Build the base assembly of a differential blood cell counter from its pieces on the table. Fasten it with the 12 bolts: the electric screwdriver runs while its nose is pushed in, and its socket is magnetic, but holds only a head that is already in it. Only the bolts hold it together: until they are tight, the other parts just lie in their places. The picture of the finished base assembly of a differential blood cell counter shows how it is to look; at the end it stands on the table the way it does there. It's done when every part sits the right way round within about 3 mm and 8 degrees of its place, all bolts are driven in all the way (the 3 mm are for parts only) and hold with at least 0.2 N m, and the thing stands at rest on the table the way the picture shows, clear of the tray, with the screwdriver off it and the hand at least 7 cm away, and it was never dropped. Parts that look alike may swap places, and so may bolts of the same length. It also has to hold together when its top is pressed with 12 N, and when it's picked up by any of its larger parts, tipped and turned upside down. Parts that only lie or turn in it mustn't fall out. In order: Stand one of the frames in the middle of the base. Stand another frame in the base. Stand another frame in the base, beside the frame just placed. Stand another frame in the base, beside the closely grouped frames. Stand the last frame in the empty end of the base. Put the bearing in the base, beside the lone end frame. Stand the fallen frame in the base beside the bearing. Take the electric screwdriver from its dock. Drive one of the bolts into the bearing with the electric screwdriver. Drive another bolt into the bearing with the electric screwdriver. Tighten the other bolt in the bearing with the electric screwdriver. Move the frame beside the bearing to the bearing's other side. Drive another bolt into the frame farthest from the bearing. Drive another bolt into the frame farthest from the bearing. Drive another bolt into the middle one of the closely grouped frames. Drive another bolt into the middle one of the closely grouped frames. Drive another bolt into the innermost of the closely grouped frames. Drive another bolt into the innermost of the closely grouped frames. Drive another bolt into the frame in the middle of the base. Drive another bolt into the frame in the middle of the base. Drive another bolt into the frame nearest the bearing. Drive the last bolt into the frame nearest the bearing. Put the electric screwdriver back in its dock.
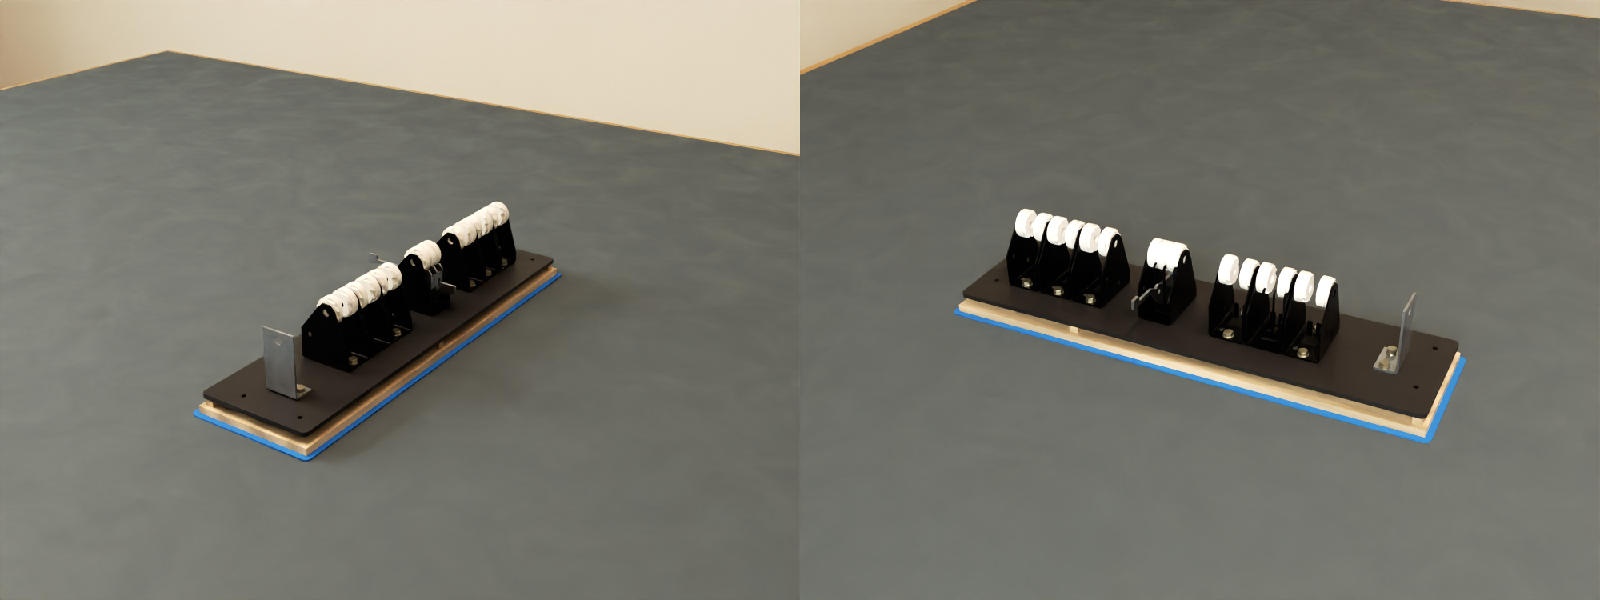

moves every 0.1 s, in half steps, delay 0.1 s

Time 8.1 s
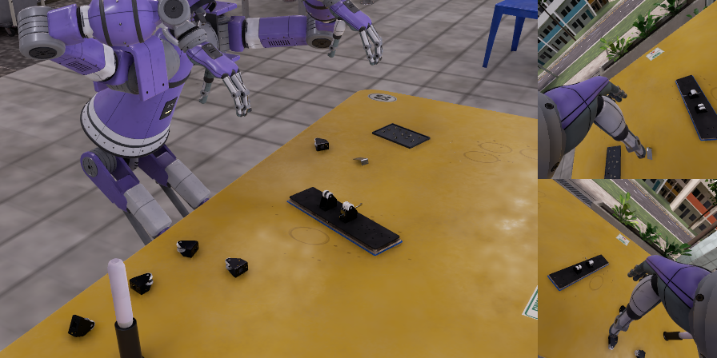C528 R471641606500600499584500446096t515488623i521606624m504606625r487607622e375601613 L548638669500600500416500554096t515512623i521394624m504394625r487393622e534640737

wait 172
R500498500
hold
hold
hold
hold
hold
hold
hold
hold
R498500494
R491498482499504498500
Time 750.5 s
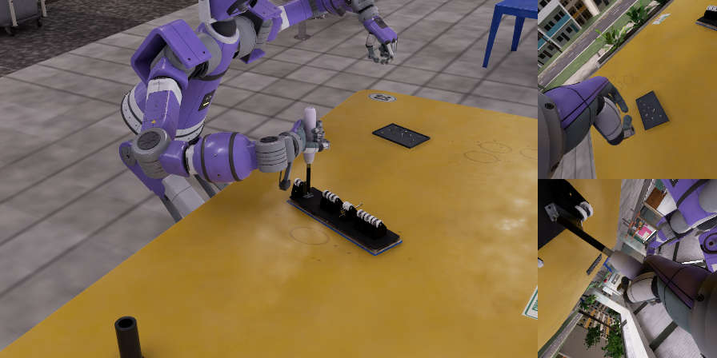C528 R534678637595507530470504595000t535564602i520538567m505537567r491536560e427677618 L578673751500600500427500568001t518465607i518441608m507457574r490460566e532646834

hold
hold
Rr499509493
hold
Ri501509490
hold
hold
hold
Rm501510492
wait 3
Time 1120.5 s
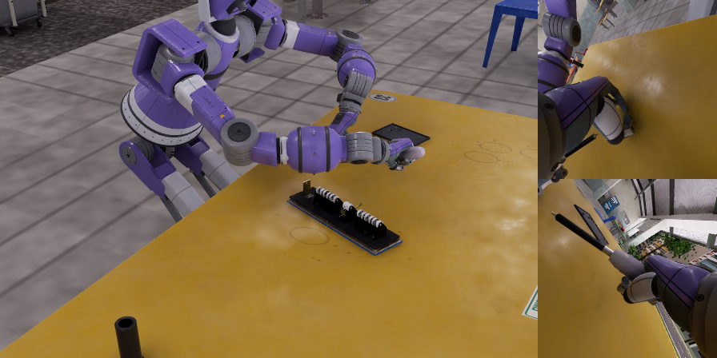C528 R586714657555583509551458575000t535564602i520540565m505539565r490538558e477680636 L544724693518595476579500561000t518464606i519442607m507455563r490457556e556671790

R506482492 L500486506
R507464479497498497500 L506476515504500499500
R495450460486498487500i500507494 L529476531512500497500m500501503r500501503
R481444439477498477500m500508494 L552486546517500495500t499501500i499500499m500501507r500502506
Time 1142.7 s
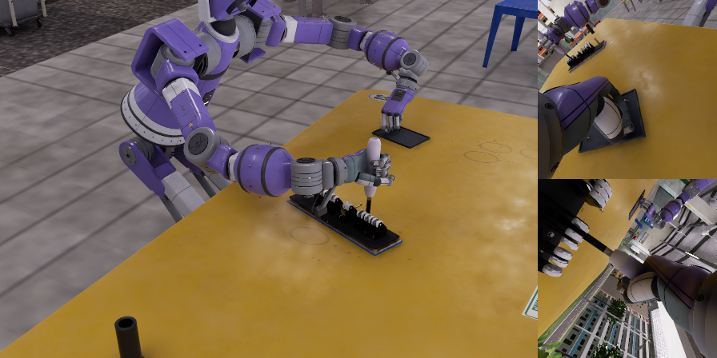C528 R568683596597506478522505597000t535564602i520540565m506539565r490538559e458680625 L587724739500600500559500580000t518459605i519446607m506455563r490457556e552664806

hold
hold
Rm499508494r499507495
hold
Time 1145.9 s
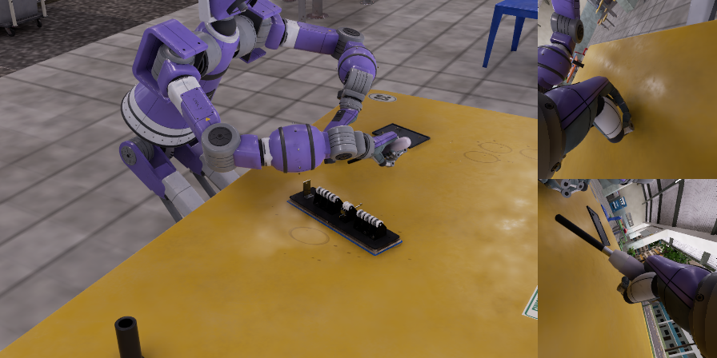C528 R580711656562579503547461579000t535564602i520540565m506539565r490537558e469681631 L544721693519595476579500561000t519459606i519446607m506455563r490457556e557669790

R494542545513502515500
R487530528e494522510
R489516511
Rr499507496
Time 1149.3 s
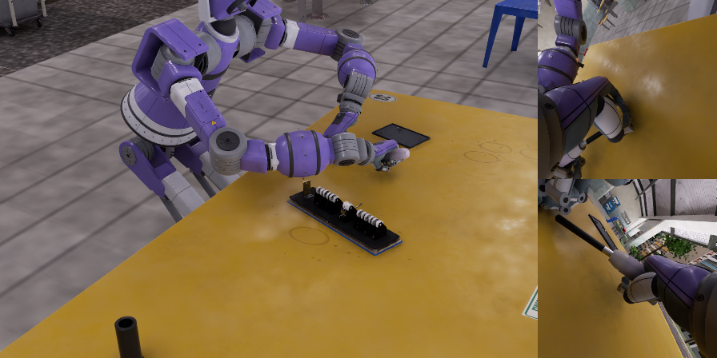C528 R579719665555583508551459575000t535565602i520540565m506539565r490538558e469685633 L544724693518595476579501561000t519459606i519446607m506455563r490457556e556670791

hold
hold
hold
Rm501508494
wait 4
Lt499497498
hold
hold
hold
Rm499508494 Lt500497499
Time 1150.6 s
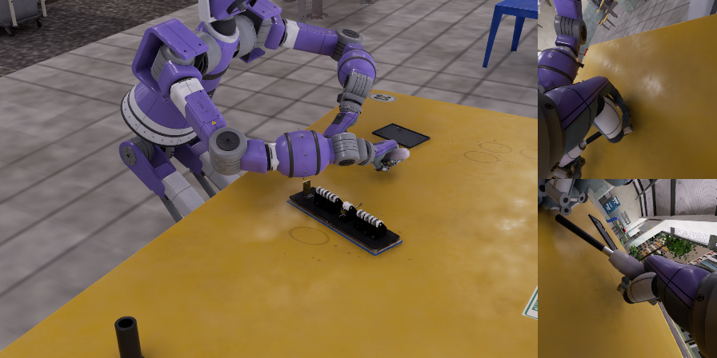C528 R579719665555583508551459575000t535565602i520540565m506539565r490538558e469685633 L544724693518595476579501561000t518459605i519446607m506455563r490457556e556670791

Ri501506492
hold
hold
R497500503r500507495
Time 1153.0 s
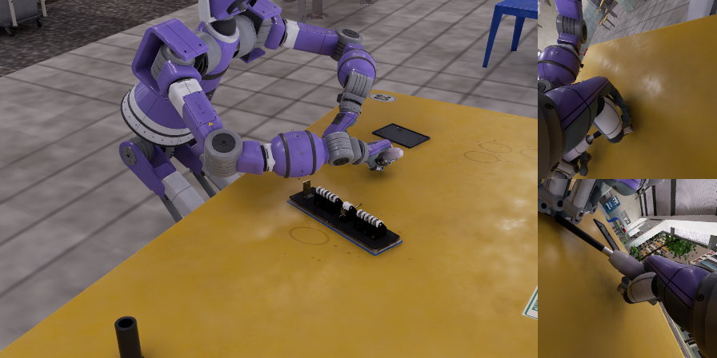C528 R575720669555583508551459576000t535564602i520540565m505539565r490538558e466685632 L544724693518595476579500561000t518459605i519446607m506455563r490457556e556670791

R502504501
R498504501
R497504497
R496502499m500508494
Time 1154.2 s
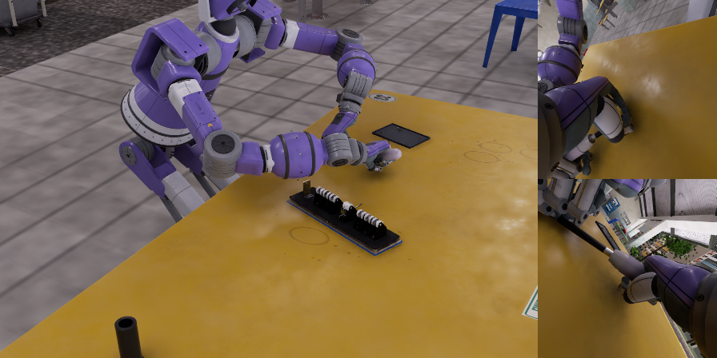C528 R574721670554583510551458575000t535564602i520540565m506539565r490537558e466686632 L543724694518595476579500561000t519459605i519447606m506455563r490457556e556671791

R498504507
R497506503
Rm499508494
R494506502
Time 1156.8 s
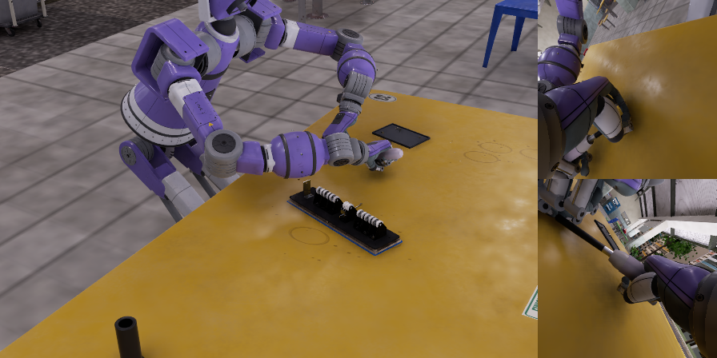C528 R575721669555583509551458575000t535564602i520540565m505539565r490538558e466686632 L544724694518595476579500561000t518458606i519447607m507455563r490457556e556670791

Lt501500500i501500500r500500501
Lt500501500i500499500r500500501
Lt500502500i500498500
Lt500503500i500497500
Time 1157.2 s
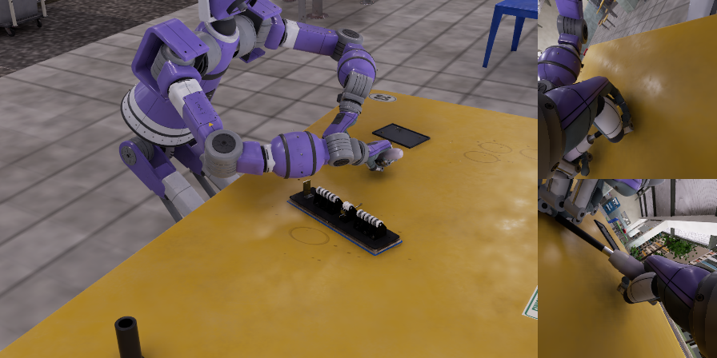C528 R575721669555583509551458575000t535564602i520540565m505539565r490538558e466686632 L544724694518595476579500561000t518460605i519446606m507455563r490457557e556670791

Lt500504500i500496500
Rm501508495 L500502500t500504500i500495501
Ri500506493
Lt500503501i499496502
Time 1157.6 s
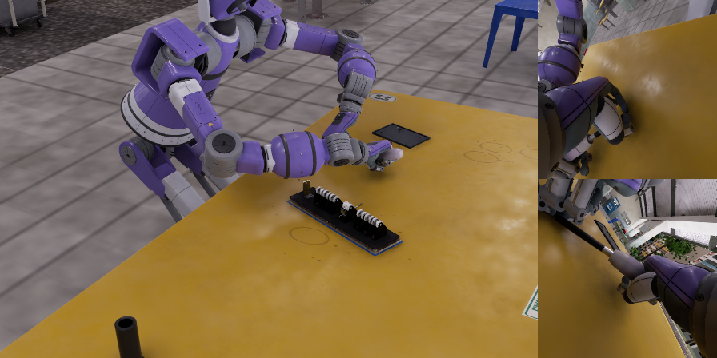C528 R575721669555583509551458575000t535564602i520540565m506539565r490538558e466686632 L544724694518595476579500561000t518464605i519442606m507455563r490457557e556671791

Rm500508494
hold
Lt500501501
hold
Li500498502
hold
Lt501500501
R503496495
R509492489
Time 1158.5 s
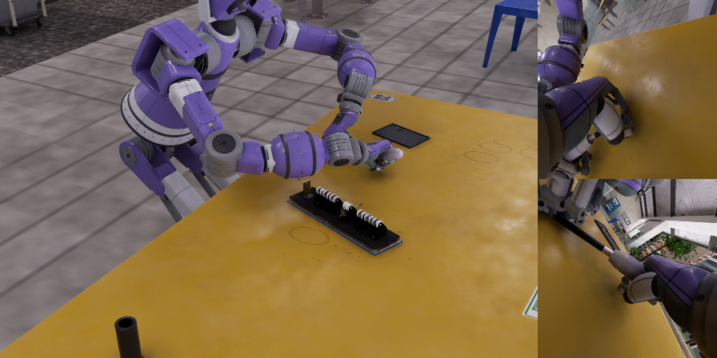C528 R575721669555583509551458576000t535564602i520540565m506539565r490538558e466686632 L544724694518595476579500561000t518464606i519442607m507455563r490457557e556670791

R519486478
R529482469
R535478461i501506492 Lt500499500
R535478461
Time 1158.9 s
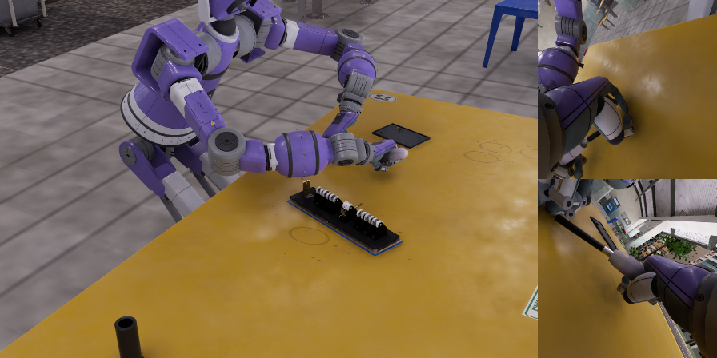C528 R580718664555583509551458576000t535564602i520540565m506539565r490538558e471684634 L544724694518595476579500561000t518464606i519441607m507455563r490457557e556670791

R534476464
R527482472 Li499499502
R517488481
hold
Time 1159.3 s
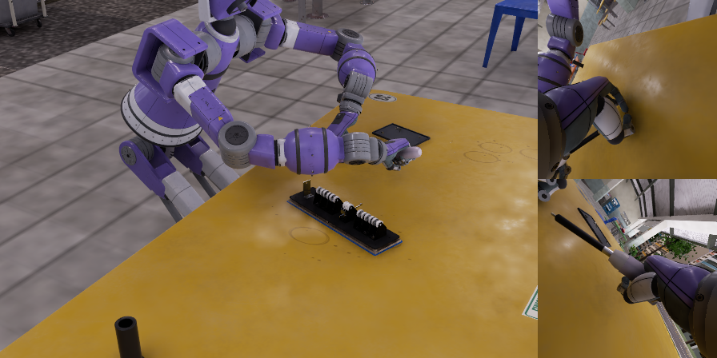C528 R586714657555583509551458576000t535564602i520540565m506539565r490538558e477681637 L544724694518595476579500561000t518463606i519442607m507455563r490457557e556670791

R501498496
Ri501506493
Rm499508494 Li500498501
R500498500
Rr500507495
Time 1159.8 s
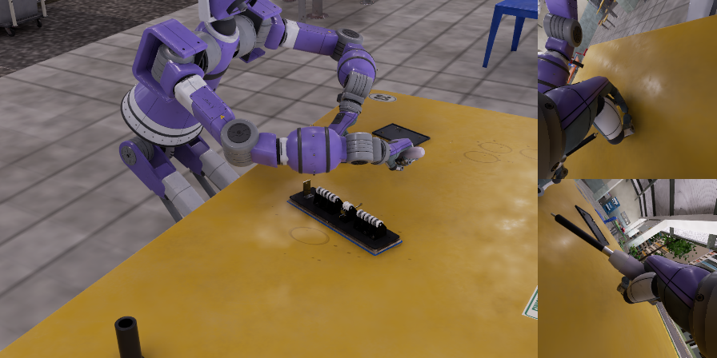C528 R586714657555583509551458575000t535564602i521540565m505539565r490538558e477681637 L544724694518595476579500561000t518463606i519442607m507455563r490457557e556670791

Rm500508494
hold
Li500499501
hold
Lt500500499
hold
Rr499507495
Lt500501500
Ri500506493
Rm501508494 Lt500500501
hold
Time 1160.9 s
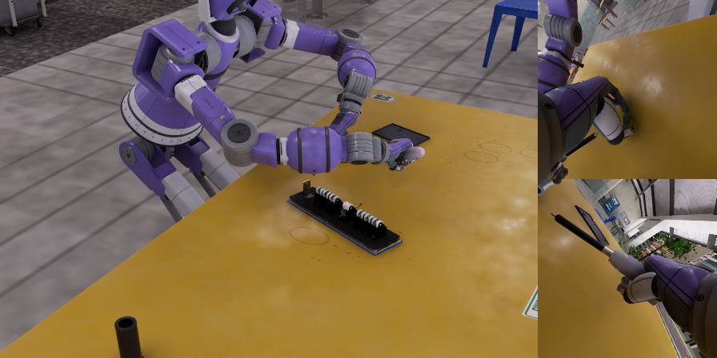C528 R586714657555583509551458576000t535564602i520540565m505539565r490537558e477681637 L544724694518595476579500561000t518463605i519442607m507455563r490457557e556670791

hold
R500498500
hold
hold
Rm500508494
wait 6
Rm499508494
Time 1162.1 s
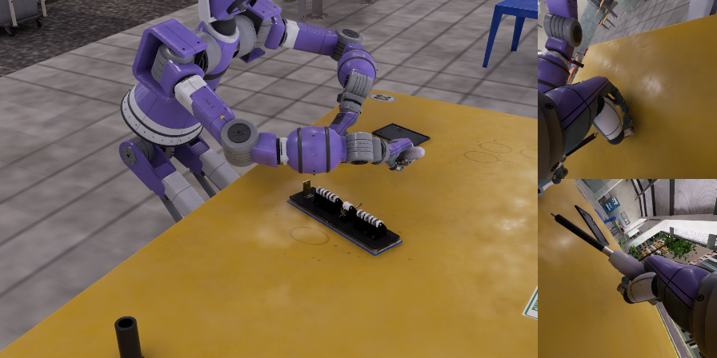C528 R586714657555583509551458576000t535564602i520540565m505539565r490538558e477681637 L544724694518595476579500561000t518463606i519442607m507455563r490457557e556670791

hold
hold
Ri501506493 Lt500500499i501499501
hold
Li500499501
Lt500500501
Rm501508495 Lt500500501
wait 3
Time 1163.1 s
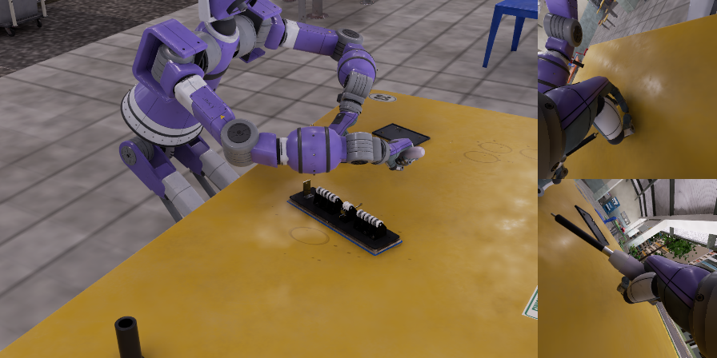C528 R586714657555583509551458575000t535564602i520540565m506539565r490537558e477681637 L544724693518595476579501561000t518463606i519442607m507455563r490457557e556670791

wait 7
Rm499508494
Li499499501
hold
Ri501507494
Rm500508494
Rr500507495
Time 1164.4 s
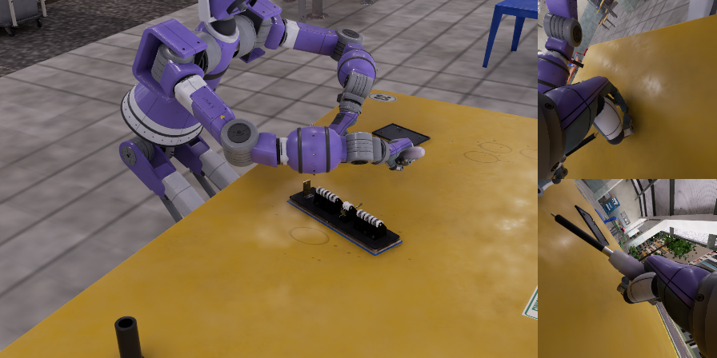C528 R586714657555583509551458576000t535565602i520540565m505539565r490538558e477681637 L544724694518595476579500561000t518463606i519442607m507455563r490457557e556670791

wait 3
Ri500506493 Li501499502
Lt501501500
Rm501508494
Rr499507495 Li500499501
hold
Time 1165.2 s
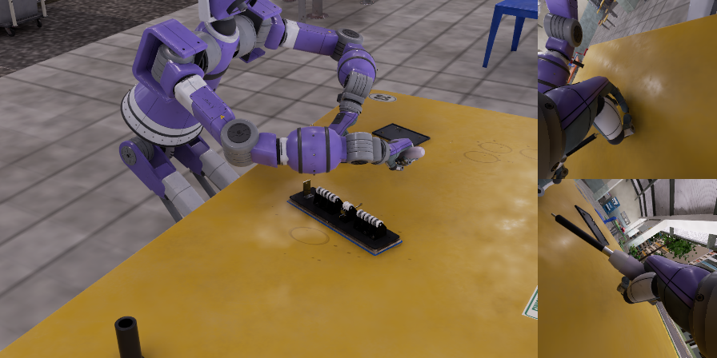C528 R586714657555583509551458575000t535565602i520540565m506539565r490538558e477681637 L544724693518595476579501561000t518463606i520442607m507455563r490457557e556670791

Lt499499500
Ri501506493m500508494
Li499499501
hold
R501492498 L499498504502498499500
R507478490 L500482508500496500500
R504462476496500495500 L509474518499484502500i500499500
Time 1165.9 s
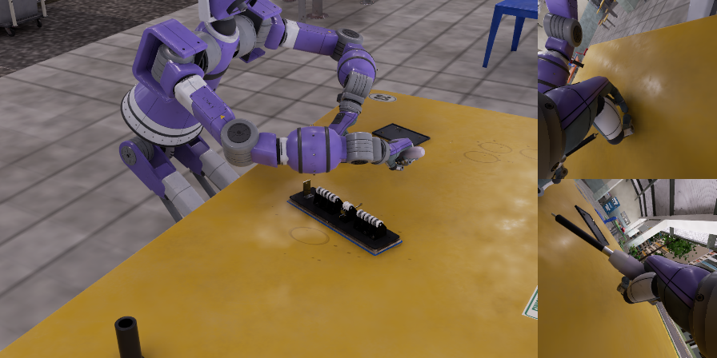C528 R587713656555583509551458576000t535565602i520540565m506539565r490538558e478680637 L544723694518595477579500562000t518463606i519441608m507455563r490457557e556670791

R490450455487500485500 L529480531498460507500t500501500i500500499m500501504r500501503
R474448437479498477500m499508494 L543492542498442509500t500502500m500500506r500502506
R465448427474498472500 L548496547497432511500m500500506r500502507
R462448423473498470500 L551496548497430511500i500500501m500500506
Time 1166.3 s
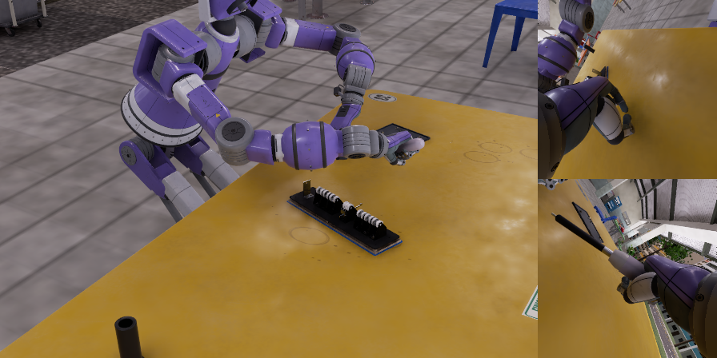C528 R584703646564576501545461580000t535565602i520540565m505539565r490538558e470678630 L550720701520596481557504582000t518464606i519441607m507456568r490459561e553667803

R459450420473496470500 L554498552497428511500t500501501m500501505r500501503
R462450421473496470500m500508494 L553498550497430511500
R464450423473498470500 L553496550497430511500m500500502r500500501
R464448421473498470500 L553496550497428511500r500500501e479484537
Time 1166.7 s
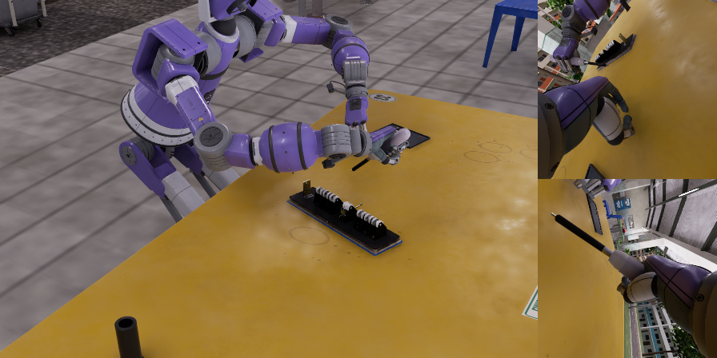C528 R577692629580559489535469588000t535564602i520540565m505539565r490538558e459678625 L561719712520597489509509599001t518465607i519441608m507457573r490460565e547665815

R463450419473496470500 L553496550496428509500
R461450418473496468500 L553496550497428511500
R462450421473498470500i500506492 L553496550497428511500
R462450421473498470500 L553496550497430511500
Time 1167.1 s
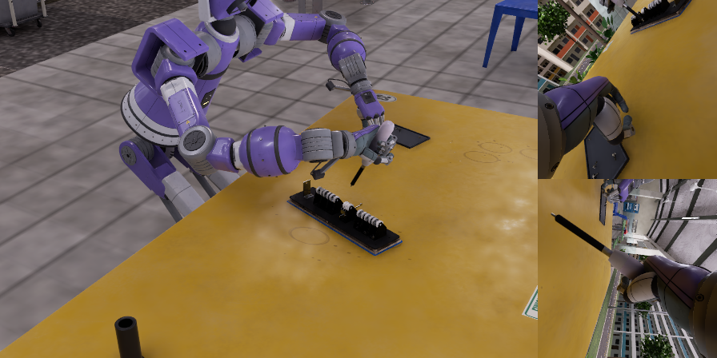C528 R569681612591537481527480594000t535564602i520540565m505539565r490538558e453679622 L572719722515599496459510591001t518465607i519441608m507457574r490460566e544663820

R463448419473498470500 L556496551497428511500
R465454418473498470500m501508494 L556498551497428511500
R468460424474498472500i501506493 L555498549497428511500
R475482440479498477500 L553498548499430511500
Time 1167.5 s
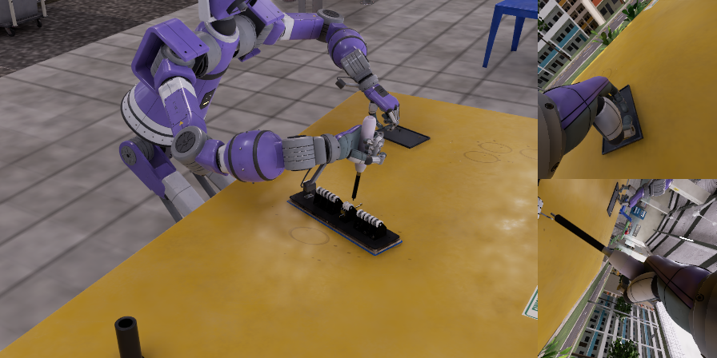C528 R562670596597512478523493597000t535564602i520540565m506539565r490537558e452677622 L583718733508600499419507559001t518465607i519441608m507457574r490460566e543663821

R484514465488500487500 L553498548499432511500e511500487
R494538485495500495500 L545500542498442509500
R499544496 L531506529500460506500
R500532500 L515510517501478504500
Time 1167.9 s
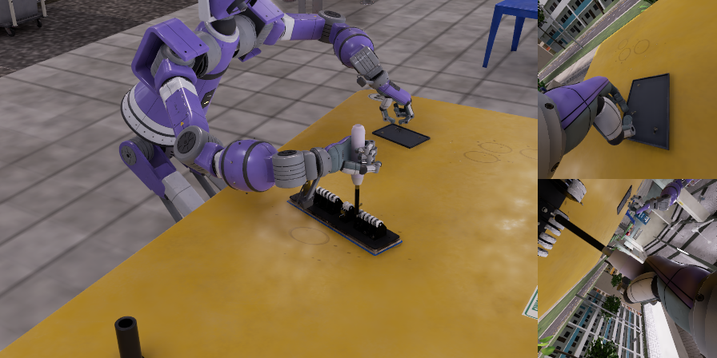C528 R559673589598501479521500598000t535564602i520540565m506539565r490537558e453678623 L593718742501600500402501518001t518465607i519441608m507457574r490460566e545663818

R500518500
R500502500m500508494 L501502502500498500500
L500500500
hold
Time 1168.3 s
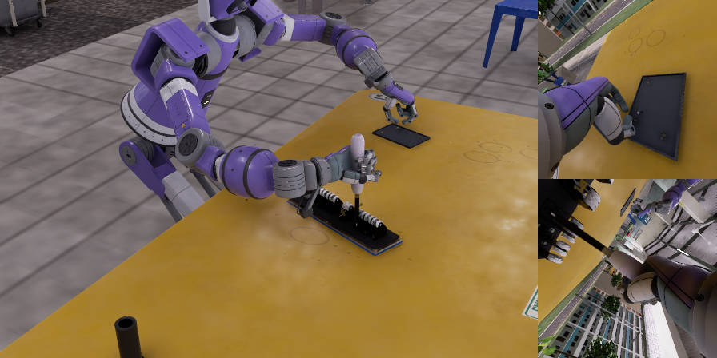C528 R559676589598501479521500598000t535564602i520540565m506539565r490537558e453679623 L594719743499600500401499511001t518465607i519441608m507457574r490460566e545664818

Rm499508495
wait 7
Rm501508494
hold
hold
hold
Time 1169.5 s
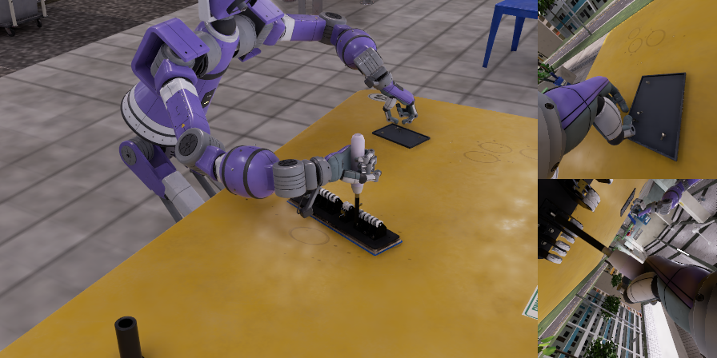C528 R559677589598501478522500598000t535564602i520540565m506539565r490537558e453679623 L594719743499600500401500511001t518465607i519441608m507457574r490460566e545664818

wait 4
Ri501507494
hold
Rm499508495
hold
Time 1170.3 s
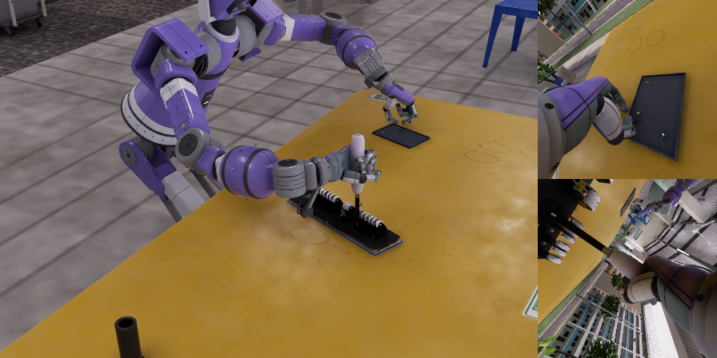C528 R559677589598501479521500598000t535565602i521540565m505539565r490538558e453679623 L594719743499600500401500511001t518465607i519441608m507457574r490460566e545664818

hold
hold
Ri500506493m500508494
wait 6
Lt500501500i500499500
Ri501506493m501508494 L500502492500502500500
L499504482499506498500
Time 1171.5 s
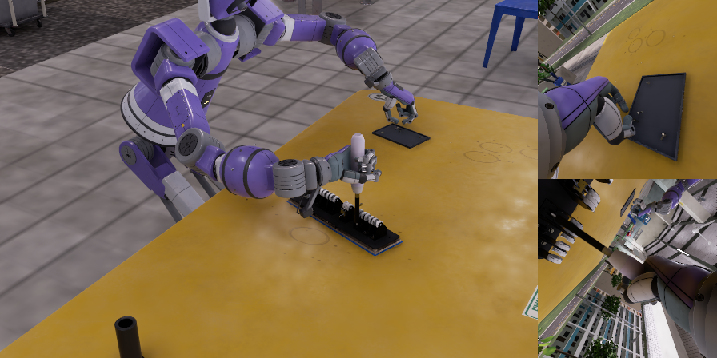C528 R559677589598501479521500598000t535565602i520540565m505539565r490538558e453679623 L594719743499600500401500511002t518466607i519441608m507457574r490460566e545664818

L497508476499510498500
L497514474500510500500
Rm500508494 L497516482500508500500
L499516490
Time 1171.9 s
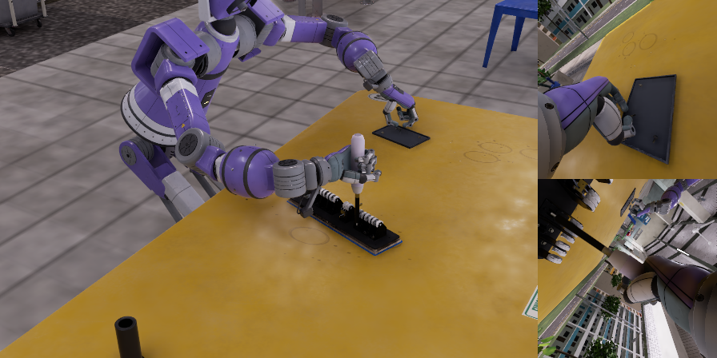C528 R559677589598501478522500598000t535565602i520540565m506539565r490538558e453679623 L594721738500600500402500517003t518466607i519440608m507457574r490460566e547666815

L499512498
L500512500
hold
hold
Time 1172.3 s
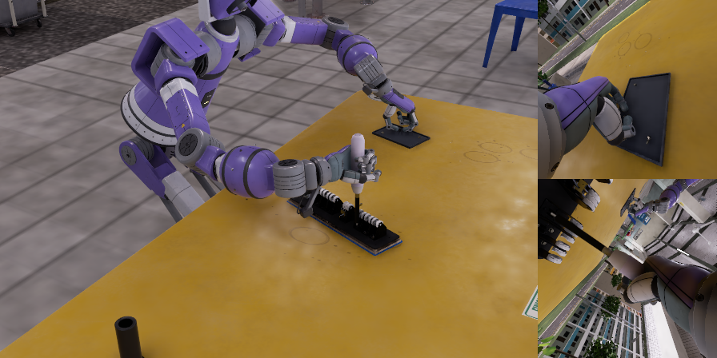C528 R559677589598501479521500598000t535564602i520540565m506539565r490538558e453679623 L594723738500600500402501519002t518466607i519440608m507457574r490460566e546667815

Li499499500
Rm499508494 Lt500501500
Li499498500
hold
Lt499501500
Li499499501
hold
Rm500508494 L499502502
Lt501499500i500501500
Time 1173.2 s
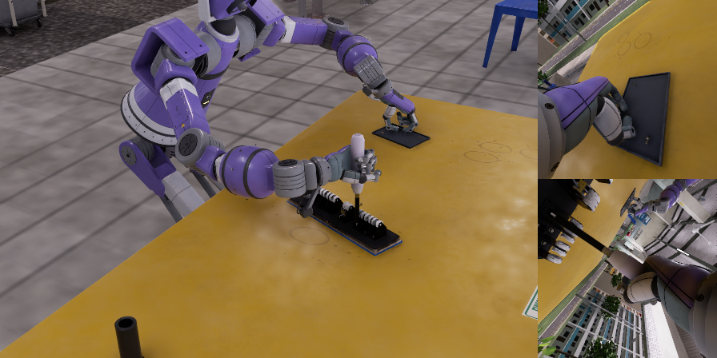C528 R559677589598501479521500598000t535564602i520540565m505539565r490538558e453679623 L594723738500600500402501519004t517467606i518439607m507456574r490460566e546667815

Lt501496499i501503499m500500498r500499498
Lt501495498i501504498m500500497r500500497
Lm500500497r500500497
Lm500500497r500500497
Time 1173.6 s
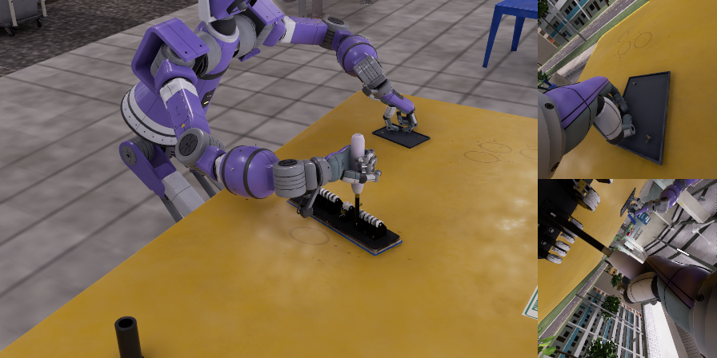C528 R559677589598501479521500598000t535564602i520540565m505539565r490538558e453679623 L594724738500600500402500519000t518462604i519443605m507456571r490460563e546667815

Rm501508494 Lt500499500i500501500m500500497r500500497
Ri500506492 Lt500499500i500501500m500500497r500500497
Lt500499500i500502501m500500497r500499497
Lt500498500m500500497r500499497
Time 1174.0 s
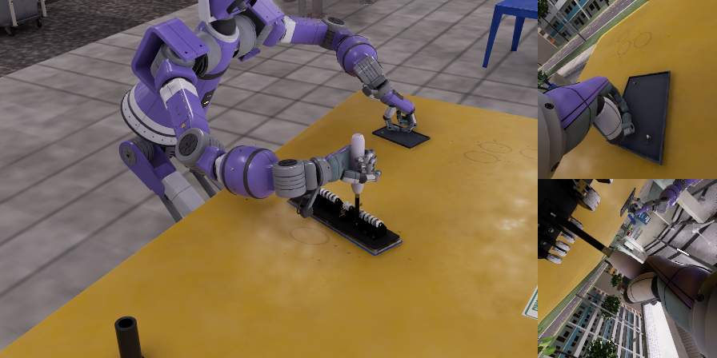C528 R559677589598501479521500598000t535564602i520540565m506539565r490537558e453679623 L594724738500600500402500519000t518461604i519444606m507456567r490459560e546667815

Li500502500m500500497r500499497
Ri501506493 Lt500498500i500502500m500500497r500499498
Lt500500501i500500501r500499498
Rm500508495 Lt499502502i499498502m500499501r500500501
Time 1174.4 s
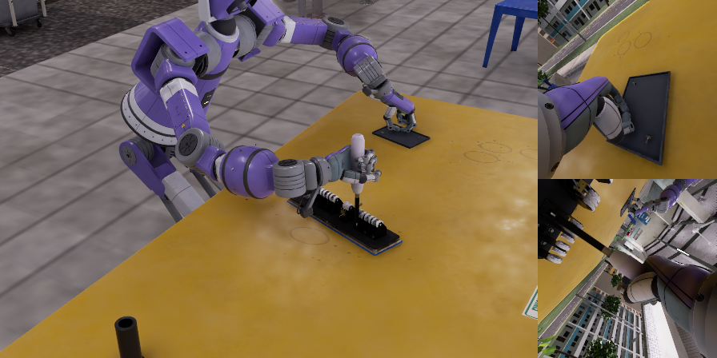C528 R559677589598501479521500598000t535564602i520540565m506539565r490537558e453679623 L594724738500600500402500519000t518460605i519446606m507456564r490458556e546667815

Lm500500505r500501504
Lt499503501i499496501m499500509r500502508
Lt500503500i499496501r500501508
Rm499508494 L499504502t500501500i499498501m500500505
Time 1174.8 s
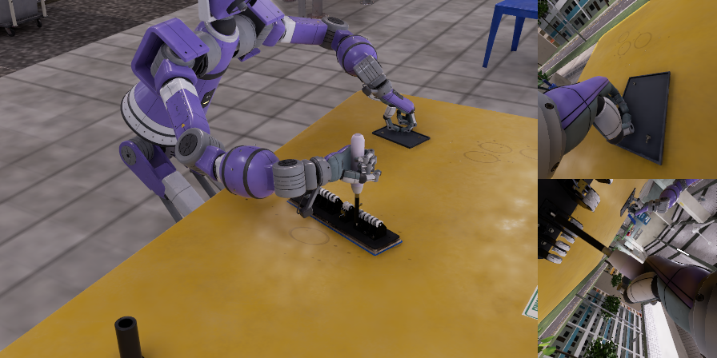C528 R559677589598501479521500598000t535564602i520540565m506539565r490537558e453679623 L594724738500600500402500519000t517463606i519443607m506457572r490460564e546667815

Lt500501500i499498501
L501504502501500502500t500497499i500501500
Lt501495498i501504499m500500497r500500497
hold
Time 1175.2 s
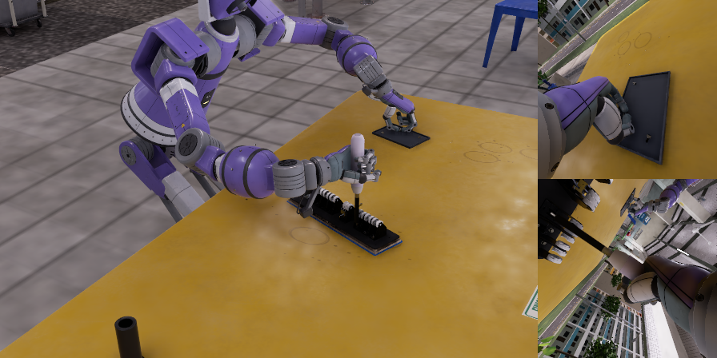C528 R559677589598501478522500598000t535564602i520540565m505539565r490537558e453679623 L594724738500600500402500519000t518461605i519444607m507457573r490459565e546667815

Lm500500497r500500497
Lt500499500m500500497r500500497
Lt500498500m500500497
Li500502499m500500497r500500497
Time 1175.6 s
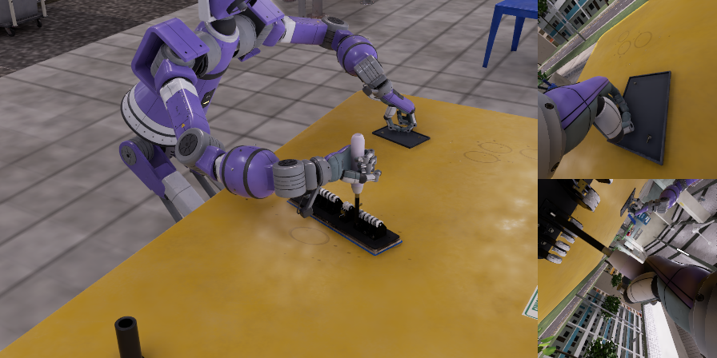C528 R559677589598501479521500598000t535564602i520540565m505539565r490537558e453679623 L594724738500600500402500519000t518459605i519445606m507457568r490459561e546667815

Rm501508495 Lt500498499m500500497r500499497
Lt500498499i500503499m500500497
L498502501m500500497r500499497
Rr499507496 Lm500499498r500499498
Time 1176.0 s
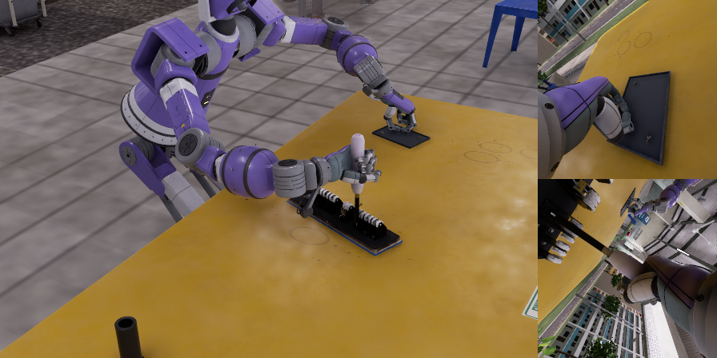C528 R559677589598501479522500598000t535564602i520540565m506539565r490537558e453679623 L594724738500600500402500519000t518459605i519445606m507457565r490458558e546667815

Lm500499498r500499498
Lm500499499r500499499
hold
Rr500507495
hold
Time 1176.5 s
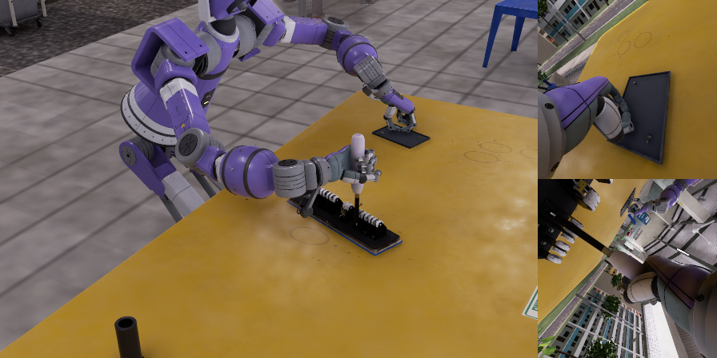C528 R559677589598501479521500598000t535564602i520540565m506539565r490538558e453679623 L594724738500600500402500519000t518459605i519445606m507455563r490457556e546667815

Rm499508494
hold
hold
hold
Rm500508494
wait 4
Rr499507495
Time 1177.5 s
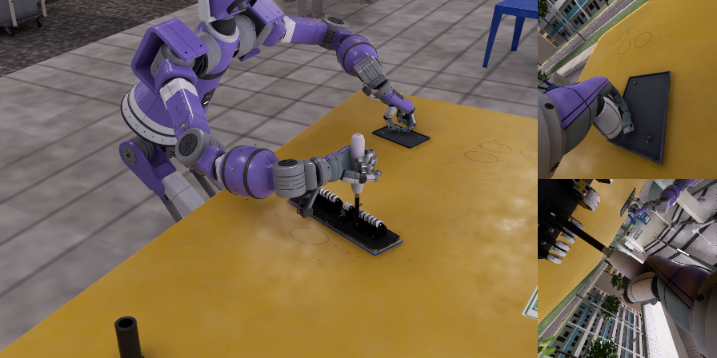C528 R559677589598501479521500598000t535564602i520540565m505539565r490538558e453679623 L594724738500600500402500519000t518459605i519445606m507455563r490457556e546667815

Ri500507494
hold
Rm501508494
hold
Ri501506493
hold
Rm500508494
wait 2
R501500502
R501500504
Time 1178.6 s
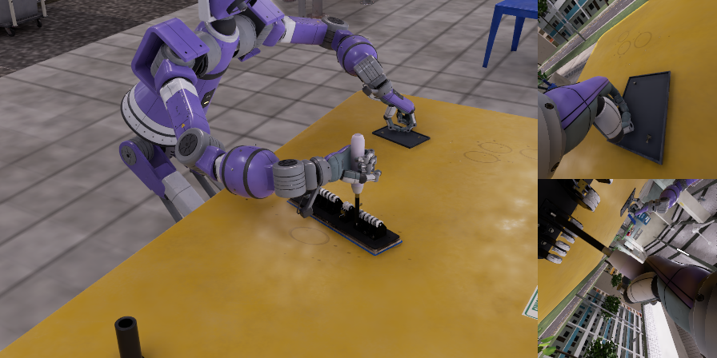C528 R559677589598501479522500598000t535565602i520540565m506539565r490538558e453679623 L594724738500600500402500519000t518459605i519445606m507455563r490457556e546667815

R501504504
R503508503
R503510503
R503510503m499508494
